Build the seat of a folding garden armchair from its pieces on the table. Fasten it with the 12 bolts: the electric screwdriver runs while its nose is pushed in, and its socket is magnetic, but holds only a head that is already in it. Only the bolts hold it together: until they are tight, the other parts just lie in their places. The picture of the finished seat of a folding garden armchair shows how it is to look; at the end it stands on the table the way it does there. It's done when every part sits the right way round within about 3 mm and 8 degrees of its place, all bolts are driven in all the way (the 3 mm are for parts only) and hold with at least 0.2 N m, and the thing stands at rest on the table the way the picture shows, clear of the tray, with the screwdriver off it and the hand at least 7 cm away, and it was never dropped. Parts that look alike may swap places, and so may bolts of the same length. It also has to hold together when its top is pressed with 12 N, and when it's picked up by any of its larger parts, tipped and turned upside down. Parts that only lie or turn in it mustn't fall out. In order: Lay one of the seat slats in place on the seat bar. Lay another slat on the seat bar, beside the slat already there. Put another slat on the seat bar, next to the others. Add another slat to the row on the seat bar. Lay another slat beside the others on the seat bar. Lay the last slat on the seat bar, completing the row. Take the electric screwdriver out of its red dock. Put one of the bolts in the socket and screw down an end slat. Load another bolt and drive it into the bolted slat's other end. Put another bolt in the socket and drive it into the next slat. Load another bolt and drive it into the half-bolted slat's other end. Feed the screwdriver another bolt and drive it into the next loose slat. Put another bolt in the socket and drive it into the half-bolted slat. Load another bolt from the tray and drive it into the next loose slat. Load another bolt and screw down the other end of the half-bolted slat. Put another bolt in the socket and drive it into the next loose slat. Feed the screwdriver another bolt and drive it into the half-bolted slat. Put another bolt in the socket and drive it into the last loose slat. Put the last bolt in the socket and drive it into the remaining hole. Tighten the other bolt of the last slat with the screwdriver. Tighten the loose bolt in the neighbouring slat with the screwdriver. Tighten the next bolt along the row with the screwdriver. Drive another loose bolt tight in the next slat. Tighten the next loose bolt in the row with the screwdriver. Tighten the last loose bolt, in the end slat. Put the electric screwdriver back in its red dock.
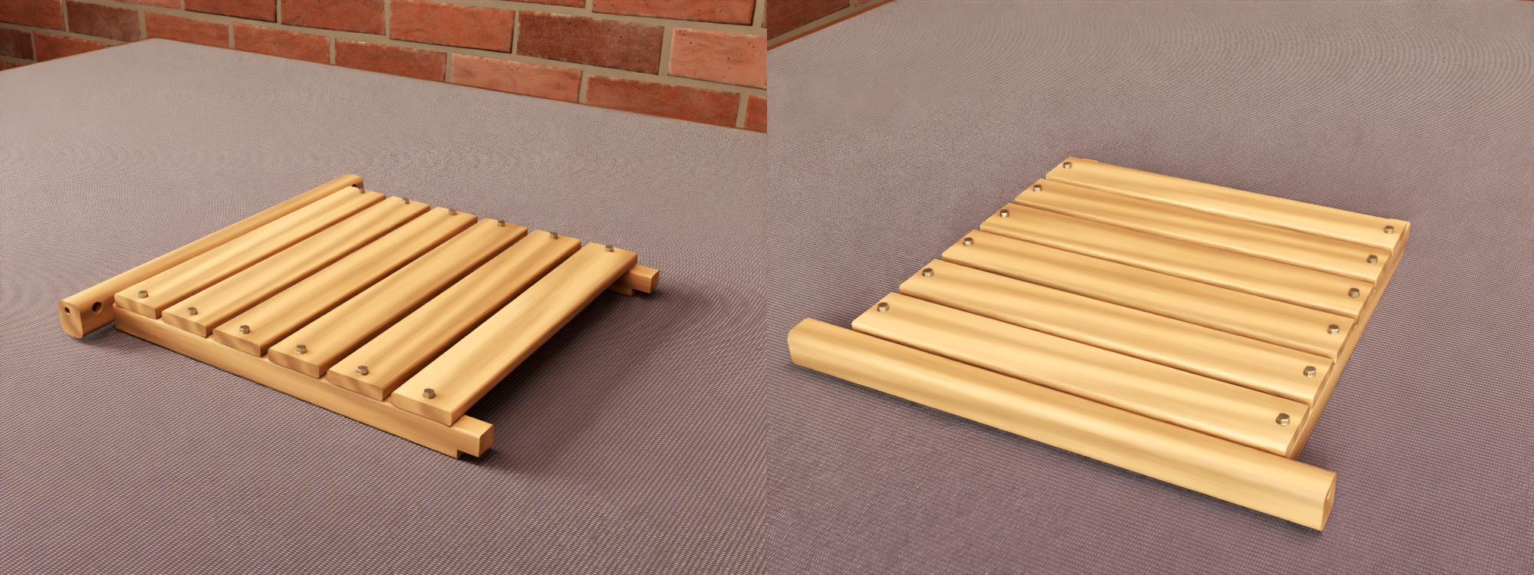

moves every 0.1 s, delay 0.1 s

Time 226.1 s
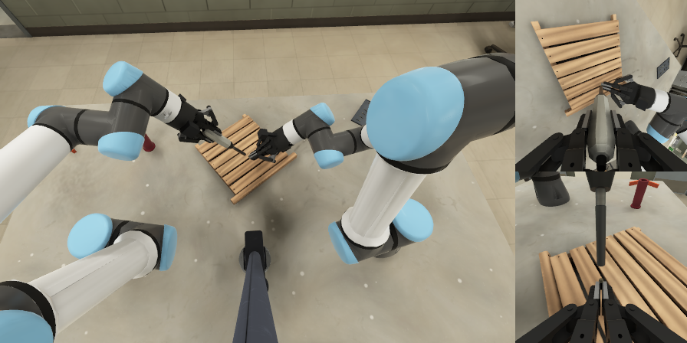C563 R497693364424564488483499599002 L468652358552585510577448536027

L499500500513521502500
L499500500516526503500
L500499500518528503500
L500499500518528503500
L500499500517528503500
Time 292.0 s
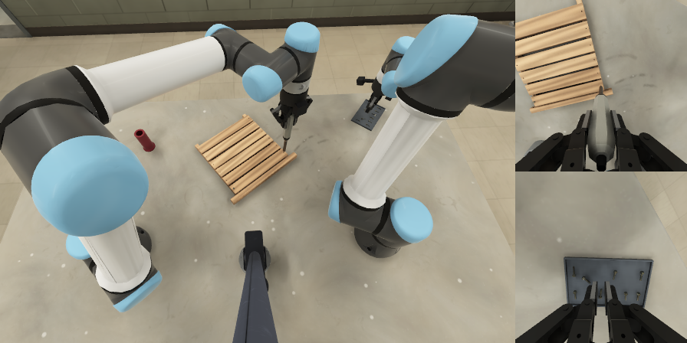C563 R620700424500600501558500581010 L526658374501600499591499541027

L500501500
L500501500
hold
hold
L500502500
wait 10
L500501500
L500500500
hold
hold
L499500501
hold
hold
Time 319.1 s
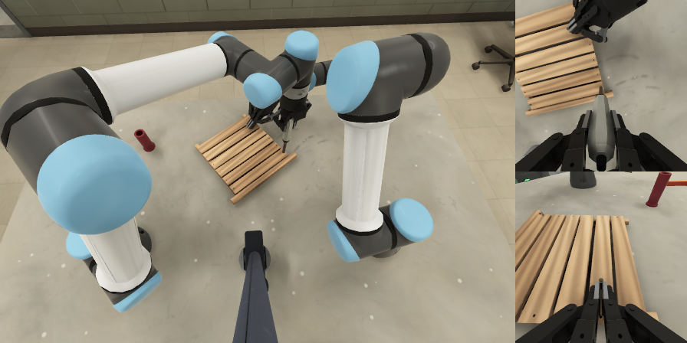C563 R494699404440564451436500577002 L526662374500600500591500541027

hold
L500504500
hold
hold
hold
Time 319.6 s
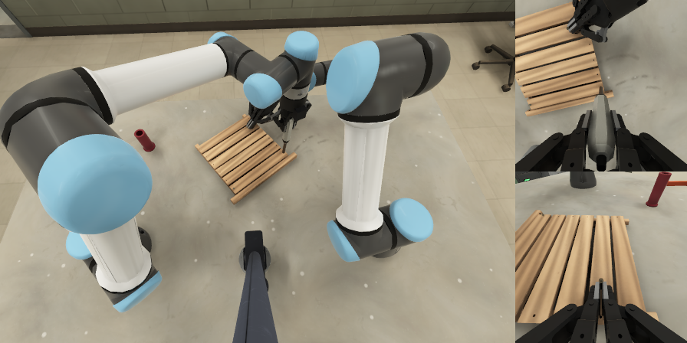C563 R494699404440564451436500577002 L526662374500600500591500541027

hold
hold
hold
hold
hold
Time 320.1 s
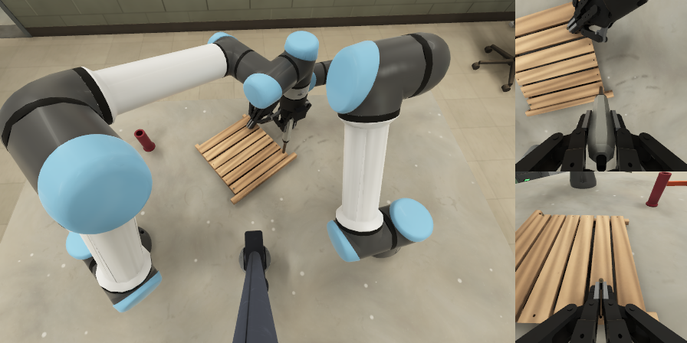C563 R494699404440564451436500577002 L526662374500600500591500541027

L500504500
hold
hold
hold
hold
L500504500
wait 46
L500503500
L500501500
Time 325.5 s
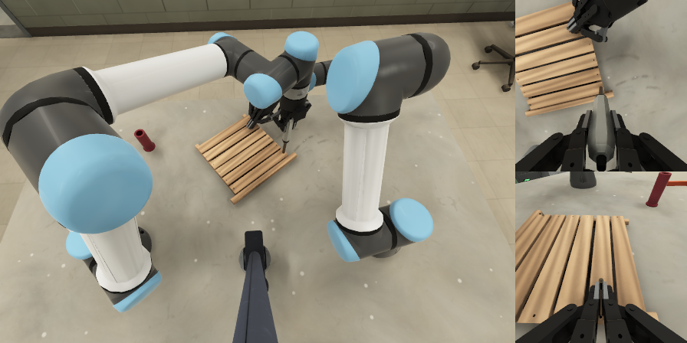C563 R494699404440564451436500577002 L526663374500600500591500541027

L500496500
L500492499
L496486500500500499500
L491477502500500498500
L477474505502500494500
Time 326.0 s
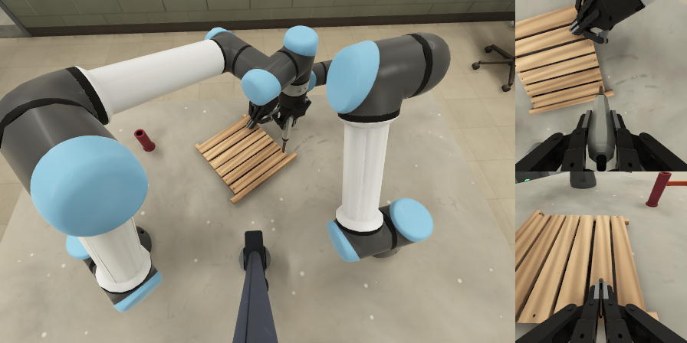C563 R494699404440564451436500577002 L525658374501600500591499541027

R500503500 L460475507504499490500
R500501500 L447479510506499487500
R500497500 L441484510508499486500
R500493500 L438489509510499486500
R500489499 L439493507512499487500
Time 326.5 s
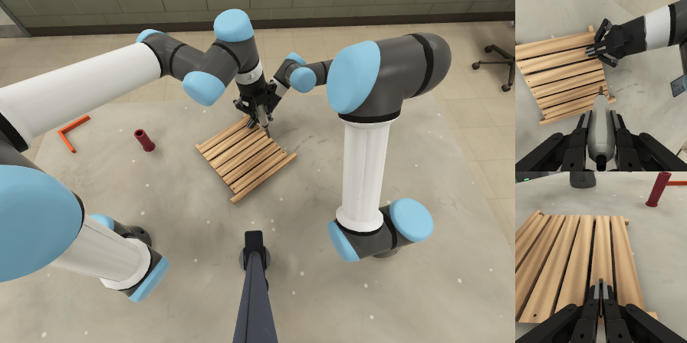C563 R494698404441564452437499577002 L500647379524597510588474541027

R500489499 L443498507513499489500
R500489500 L447502508514500491500
R500492501 L459506509512500494500
R500495501 L473509509508499497500
R500498500 L487510507504499499500
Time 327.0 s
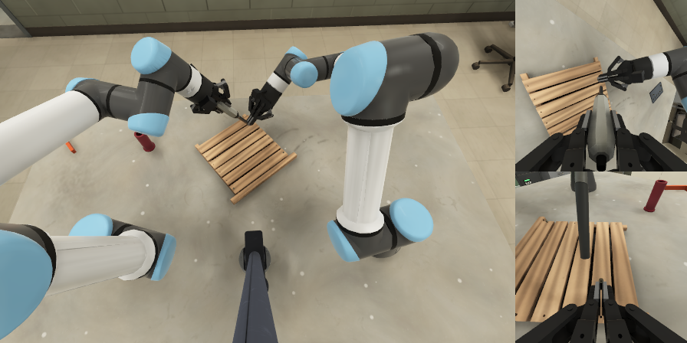C563 R494693404441565452437499577002 L474648383541586530581451533027

L497509505
L502507504501500500500
L503505503
L502503502
L502502501
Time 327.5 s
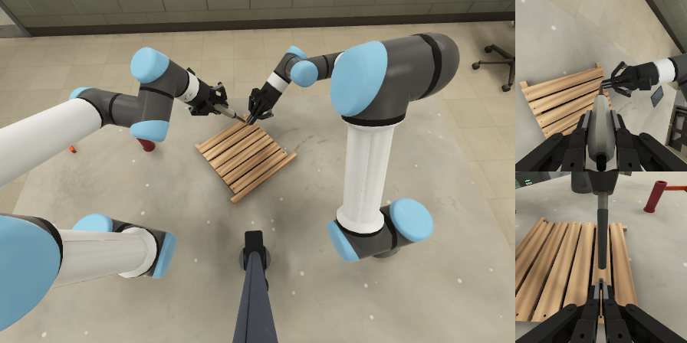C563 R494693404441565452436499577002 L472652386541585534580449531027

hold
hold
L500499500500500499500
hold
hold
L500500500
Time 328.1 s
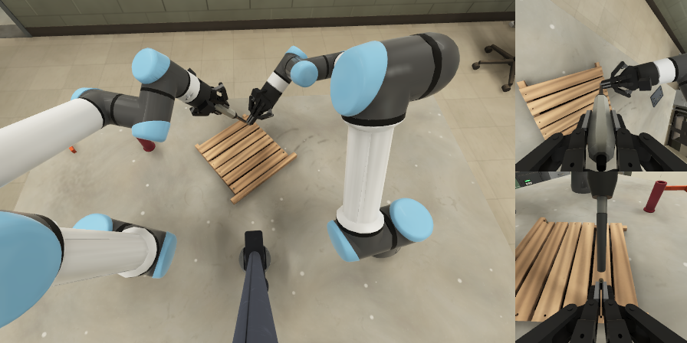C563 R494693404441564452436500577002 L472653386542585533580448532027

hold
hold
L500499500
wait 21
L501501500
L501502501
L501503501
L501503501
R500499500 L501503501
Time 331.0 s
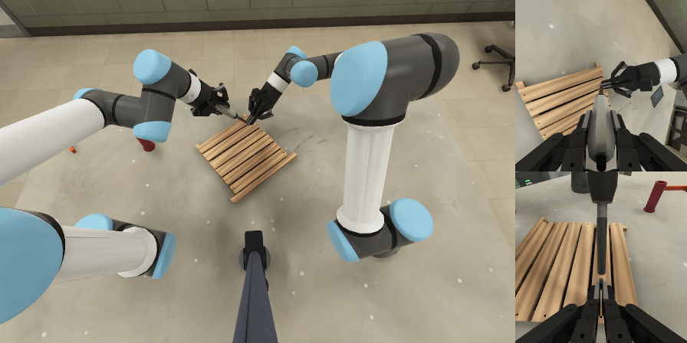C563 R494693404441565452436500577002 L473654387542585533580448532027

L501502501
L501502501
L501502501
hold
L500500500500499499500
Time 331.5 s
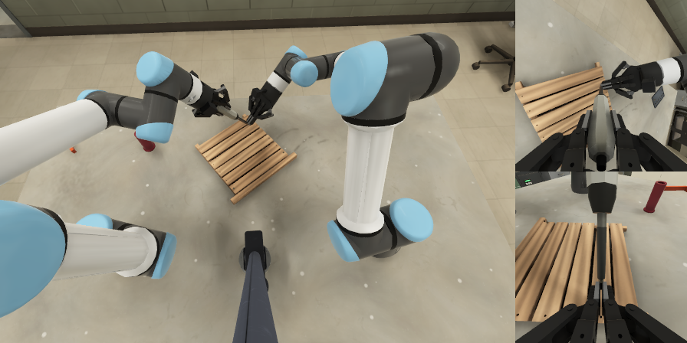C563 R494693404441565452436499577002 L473656387542585533580448532027

L501500501498495497500
L501500501495488495500
L501500500490479492500
L500500500487473488500
L500501500486471487500
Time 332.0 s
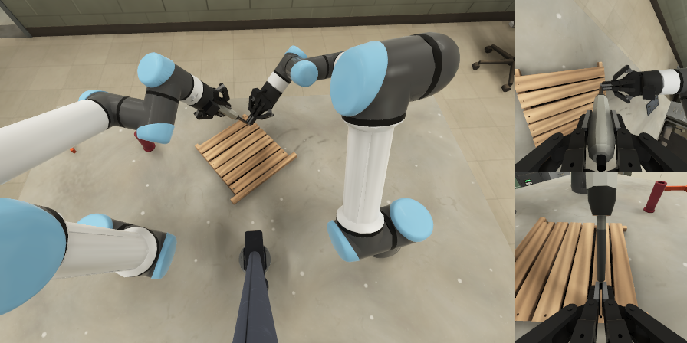C563 R494693404441565452436500577002 L474656387541584534568447550027

L500501500489477490500
L500500500499496498500
L500500500508516506500
L501500501514529512500
L501500501518536515500
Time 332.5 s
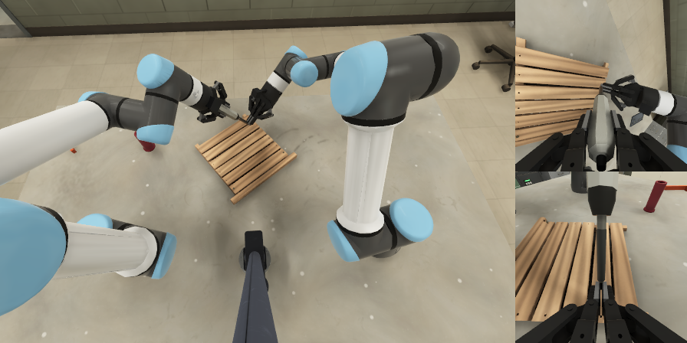C563 R494693404441565452436500577002 L473657387542584534553447566027

L500500500519539516500
L500501500519538516500
L501501501518538516500
L500500500515533514500
L500500500508517507500
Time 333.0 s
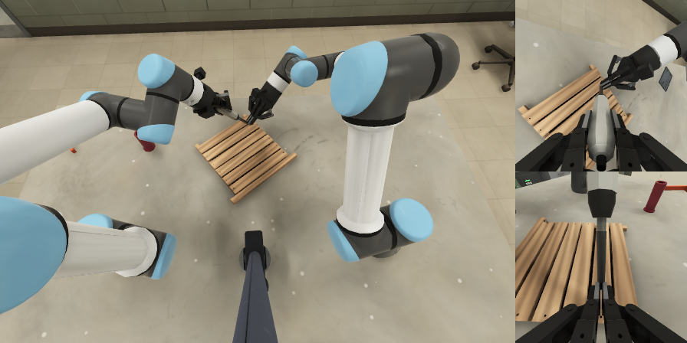C563 R494693404441565452436500577002 L474657388542584534590457495027

L500500500500500500500
L500500500493486495500
L500500500489478491500
L500500500488475490500
L500500500488476490500
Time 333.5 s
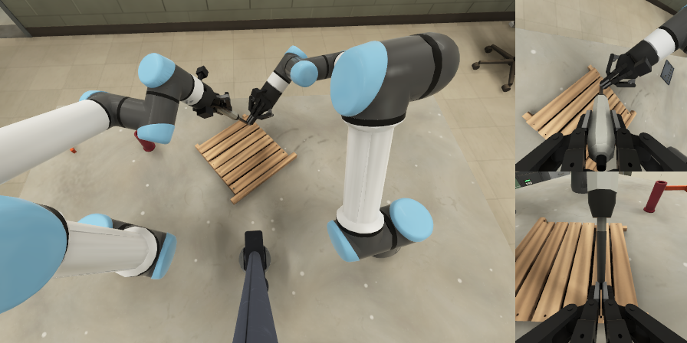C563 R494693404441565452436500577002 L474657388542584534590456499027

L500501500491482492500
L500501500494488495500
hold
L501500501
L501500501500500500500
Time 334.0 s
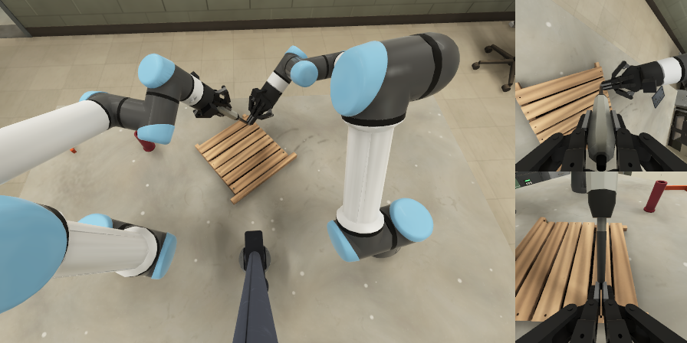C563 R494693404441565452436500577002 L474657388542584534580448531027

hold
L500501500
hold
hold
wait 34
R500500500500500501514 L500499500
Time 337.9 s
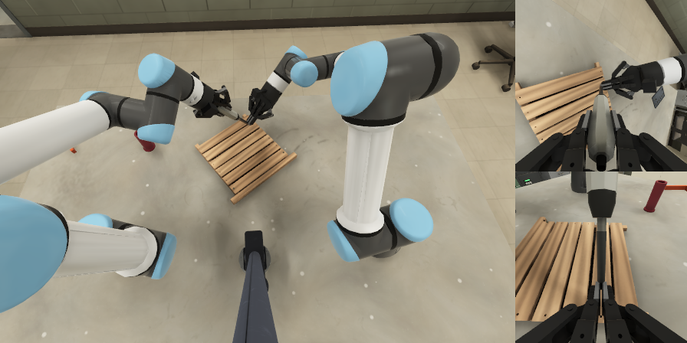C563 R494693404441565452436500577002 L474657388542584534580448531027

R500500500500500501509
R500500500
hold
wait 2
R501499500
R502498501
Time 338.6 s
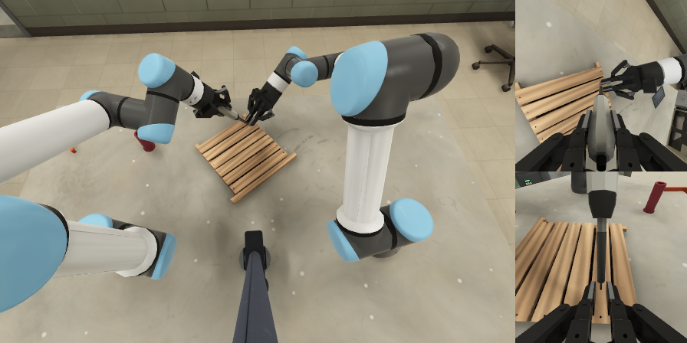C563 R494693404440564452436499577015 L474657388542584534580448531027

R504496503 L499497499
R508491506 L497494498
R512485509 L496492496
R517480512500500499500 L495489490499500501500
R523477513501500498500 L494486484497500502500
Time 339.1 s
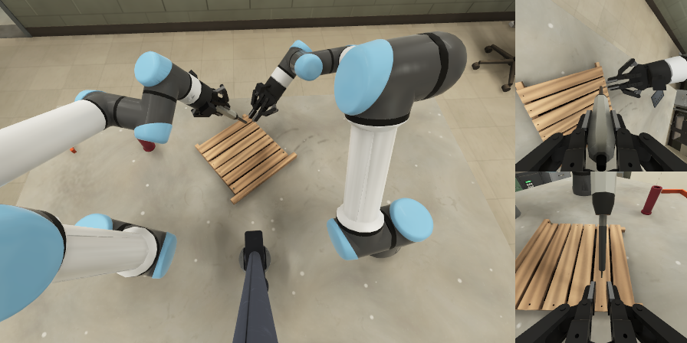C563 R498689406440564452437499577015 L473655387542584534580448531027

R531477512503501497500 L495486477494499504500
R539479511504503495500 L496488472491499507500
R544484509505504493500 L497491469489500509500
R547490507506505491500 L499493468489500510500
R549494506507505490500 L501496467489500511500
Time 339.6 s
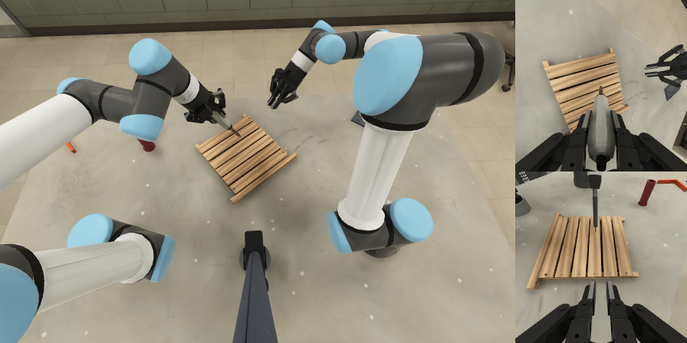C563 R519677412444573460441499581015 L470649372531593521585463538027

R550496505507505490495 L502498467489500512500
R551499504507506489500 L503501466490501513500
R551500504506506489500 L503504466491501513500
R551502505506506489504 L503507467493501512500
R550503505506507489500 L503509471494501510500
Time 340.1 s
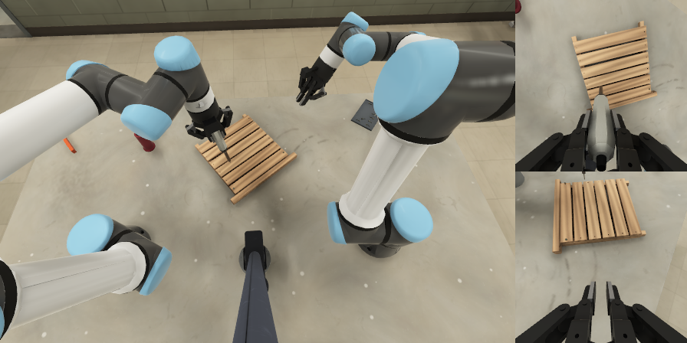C563 R546676414455586475450499587015 L471649354509599505590490542027

R550504504505507488500 L502509479496501506500
R551504504505507488500 L500508488498501503500
R550506504505507489500 L500505495499500501500
R550508503505507489500 L500502499
R550510503504507489500 L500501500
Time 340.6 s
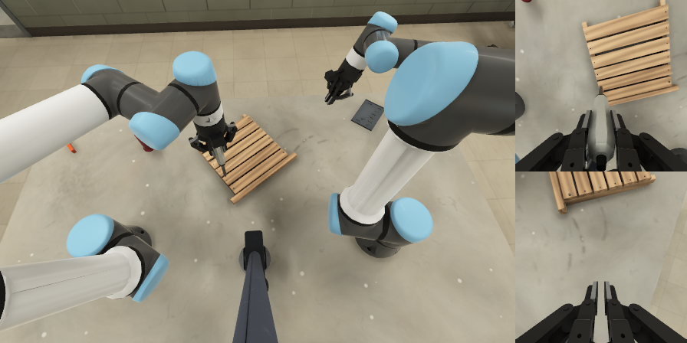C563 R571678416469594487461500592009 L471653346501600500591499541027

R550510504504507489500 L500501500
R550512504503508488500 L500501500
R550513504503508488500 L500501500
R548517504503508489500 L500501500
R546520503503508490500 L500501500
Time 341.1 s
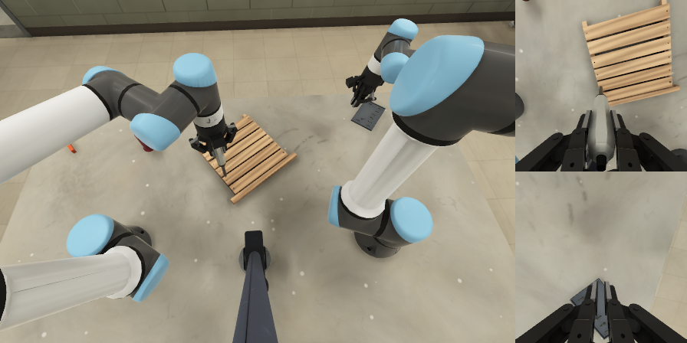C563 R601684418488599497476500597009 L471654346501600500591499541027

R540524502503506491500 L500501500
R533525502502504493500 L500501500
R521524501501503495500 L500501500
R510520501 L500501500
R504514500
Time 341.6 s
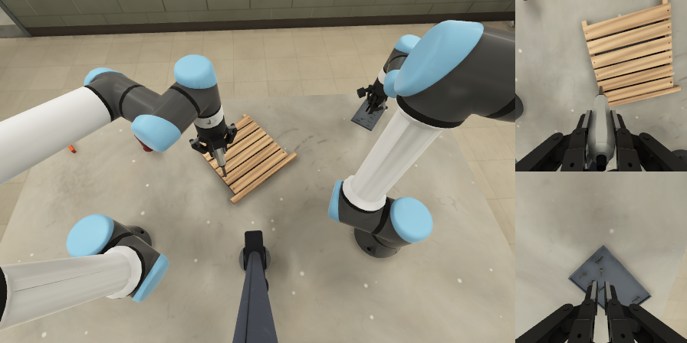C563 R617695418499600500484500599009 L471655346501600500591499541027

R501509500 L500500500
hold
hold
hold
hold
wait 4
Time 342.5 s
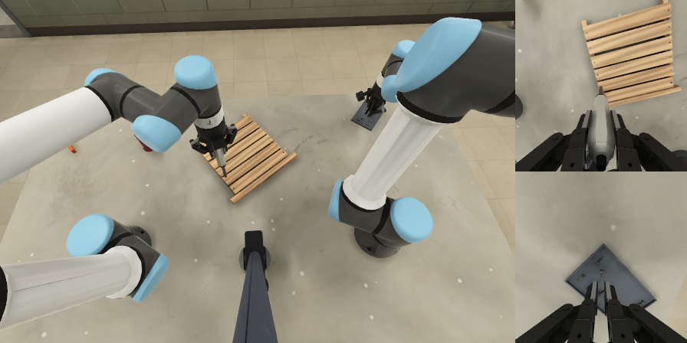C563 R618700418500600500485500599009 L471656346501600500591499541027

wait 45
R500501500
R500503500 L500500499
R501505500 L501500498
R501506500500501500500 L501500498
R500507500 L501501499
R500507500500501500500 L501501499
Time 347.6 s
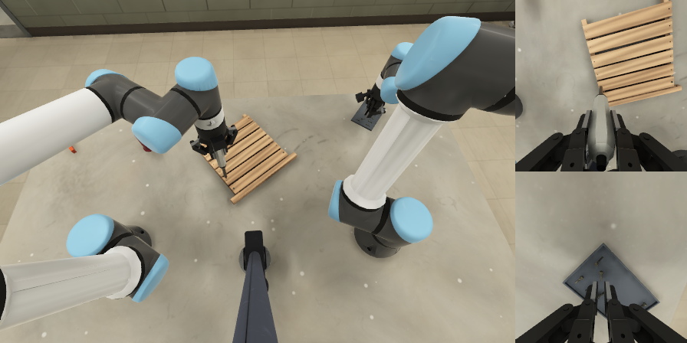C563 R619702418500600500485500599009 L471656346501600500591499541027

R500506500 L501501499
R500505500 L500500498
R500504500 L500501499
R500503500
R500503500 L501501500
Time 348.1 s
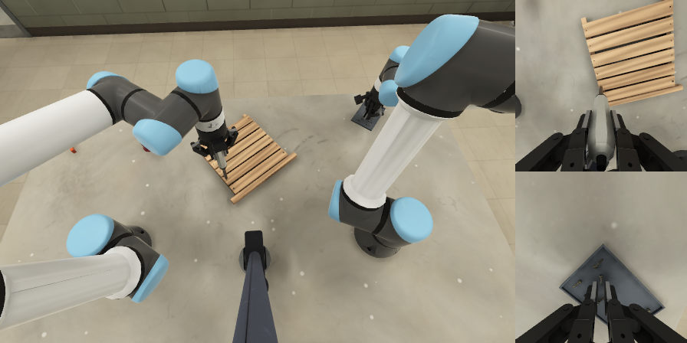C563 R619705418500600500486500599009 L472657345501600500591499541027

R500502500
R500502500 L500501500
R500502500 L499501500
R500502500 L500501499
L500501499
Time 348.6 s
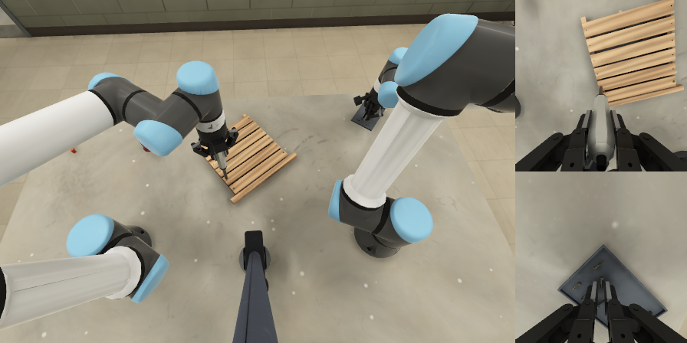C563 R619706418500600500486500599009 L472658345501600500591499541027

R501501500500500500503 L500501500
R501501500500500500503
R500500500500500500497 L500502500500500501500
hold
hold
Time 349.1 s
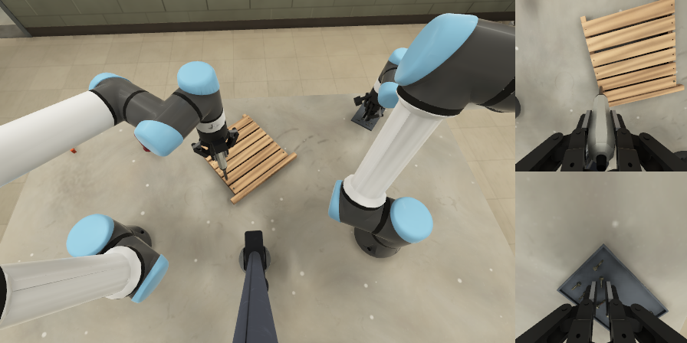C563 R619706418500600500486500599012 L472658345501600500591499541027

R500500500500500500504 L499501500
hold
hold
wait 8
R499500500
R498501500
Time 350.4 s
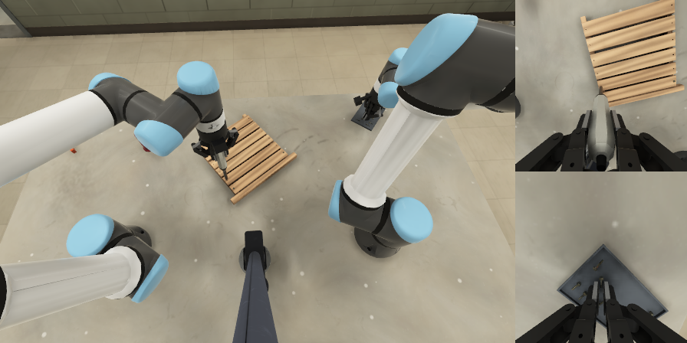C563 R619706418500600500486500599006 L472658345501600500591499541027

R497501500
hold
hold
R499500500
R499501500
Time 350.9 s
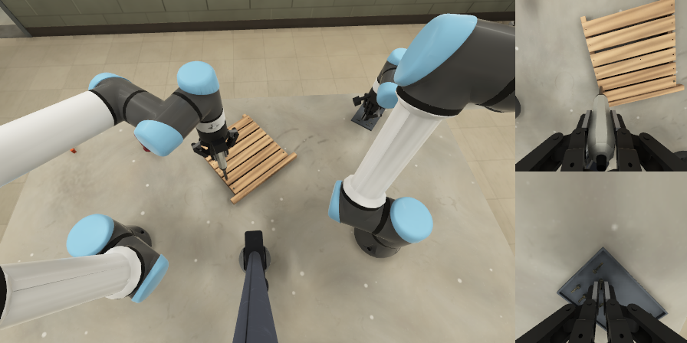C563 R618706418500600500486500599006 L472658345501600500591499541027

hold
hold
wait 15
R500501500500500500495
hold
hold
